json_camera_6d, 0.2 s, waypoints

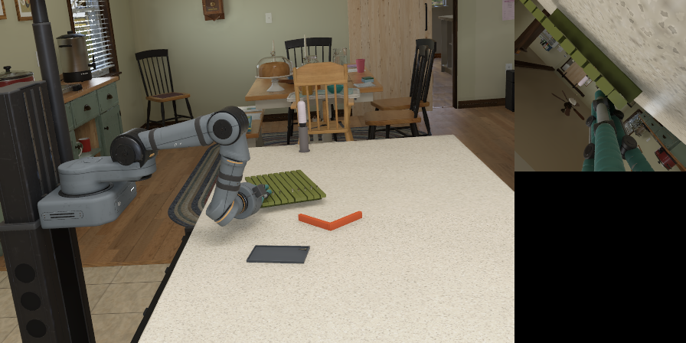R 27 60 1917, 41 -14 90, 3 99 15, 5. Base. Camera 631, -8 -96 -27
{"arm": {"position": [0.027, 0.060, 1.917], "rotation": [0.911, 0.033, -0.411, 0.030, 0.989, 0.145], "gripper": 0.005}, "base": [0.000, 0.000, 0.000]}

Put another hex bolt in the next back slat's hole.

{"arm": {"position": [0.027, 0.064, 1.918], "rotation": [0.911, 0.043, -0.411, 0.016, 0.990, 0.137], "gripper": 0.000}, "base": [0.000, -0.001, 0.000]}
